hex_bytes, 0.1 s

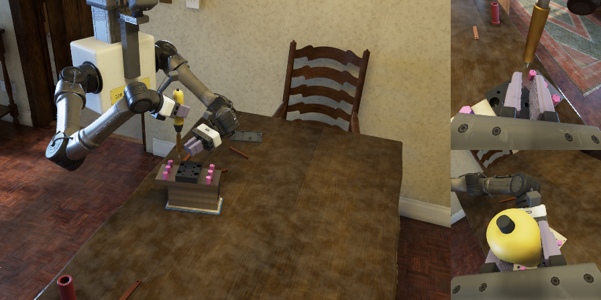R -121 653 1353, 67 47 57, 64 0 -76, 35. L -91 818 1379, -72 31 -62, -65 0 76, 15. Base. Camera 1046, 2 51 86, 100 -4 0

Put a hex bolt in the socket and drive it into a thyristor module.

7807FC848800800800CA87D380A78A8057677FFD83800800800
